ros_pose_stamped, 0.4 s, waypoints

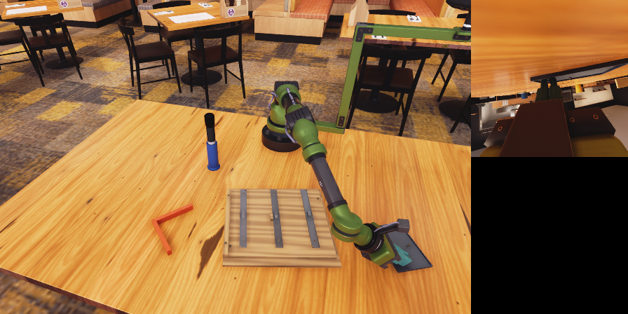R 477 411 21, -27 74 -61, -94 -34 0, 6. Camera 1059 164 720, -75 -26 -60, -31 95 -2
pose: {position: {x: 0.4766, y: 0.4113, z: 0.0214}, orientation: {x: -0.735, y: 0.516, z: 0.359, w: 0.254}}
gripper: {position: 0.0061}

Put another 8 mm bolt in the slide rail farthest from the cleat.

pose: {position: {x: 0.4737, y: 0.3943, z: 0.1052}, orientation: {x: -0.622, y: 0.649, z: 0.302, w: 0.318}}
gripper: {position: 0.0000}
